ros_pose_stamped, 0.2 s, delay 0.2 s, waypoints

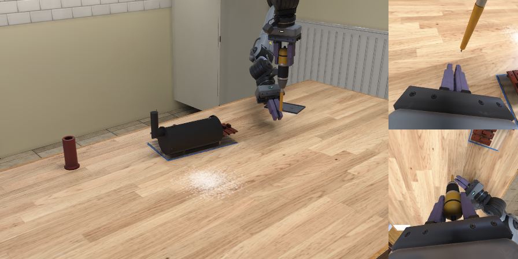R 476 -2 283, -4 12 -99, -96 -26 0, 35. L 443 22 72, 72 -32 -62, -41 -91 -1, 8. Base. Camera 1435 -1183 647, -71 59 -38, 64 77 -1
right_pose: {position: {x: 0.4763, y: -0.0023, z: 0.2829}, orientation: {x: -0.793, y: 0.606, z: 0.051, w: 0.038}}
right_gripper: {position: 0.0354}
left_pose: {position: {x: 0.4426, y: 0.0219, z: 0.0716}, orientation: {x: 0.879, y: -0.193, z: 0.427, w: 0.087}}
left_gripper: {position: 0.0075}
base: {forward: 0.0000, left: 0.0000, turn_left: 0.000}

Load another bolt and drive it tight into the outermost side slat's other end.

right_pose: {position: {x: 0.4266, y: -0.0687, z: 0.3128}, orientation: {x: -0.775, y: 0.621, z: 0.089, w: 0.074}}
right_gripper: {position: 0.0000}
left_pose: {position: {x: 0.3920, y: 0.1003, z: 0.0644}, orientation: {x: 0.938, y: -0.189, z: 0.283, w: 0.066}}
left_gripper: {position: 0.0088}
base: {forward: 0.0001, left: -0.0003, turn_left: 0.000}
